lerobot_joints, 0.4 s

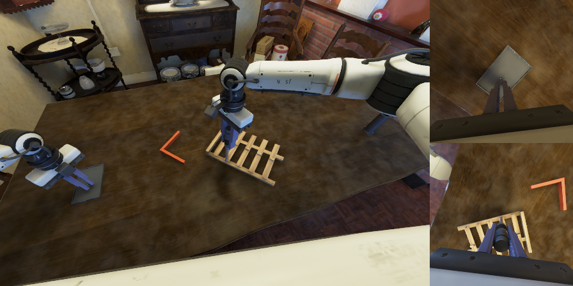R joints 87 25 -99 87 -92 80 -58, 493 -104 144, 0 0 -100, 86 51 -1, 29. L joints 45 63 -61 85 -108 76 77, 447 435 31, 0 0 -100, 85 -52 0, 10. Torso joints 406. Base. Head -7 53. Camera 143 -9 608, 60 -8 -79, -13 -99 0
{"right_j1.pos": 87.3, "right_j2.pos": 25.1, "right_j3.pos": -98.6, "right_j4.pos": 86.8, "right_j5.pos": -91.7, "right_j6.pos": 80.4, "right_j7.pos": -58.5, "right_grip.pos": 23, "left_j1.pos": 45.0, "left_j2.pos": 63.0, "left_j3.pos": -61.2, "left_j4.pos": 84.5, "left_j5.pos": -108.0, "left_j6.pos": 76.1, "left_j7.pos": 77.2, "left_grip.pos": 8, "t1.pos": 406.4, "forward.pos": 0.0, "left.pos": 0.0, "turn_left.pos": 0.0, "pan.pos": -7.3, "tilt.pos": 52.7}

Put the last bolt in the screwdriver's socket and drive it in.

{"right_j1.pos": 87.1, "right_j2.pos": 25.1, "right_j3.pos": -98.8, "right_j4.pos": 86.8, "right_j5.pos": -91.9, "right_j6.pos": 80.3, "right_j7.pos": -57.8, "right_grip.pos": 0, "left_j1.pos": 45.1, "left_j2.pos": 62.9, "left_j3.pos": -61.2, "left_j4.pos": 84.4, "left_j5.pos": -108.0, "left_j6.pos": 76.1, "left_j7.pos": 77.1, "left_grip.pos": 8, "t1.pos": 406.1, "forward.pos": 0.1, "left.pos": 0.0, "turn_left.pos": 0.0, "pan.pos": -7.3, "tilt.pos": 52.7}
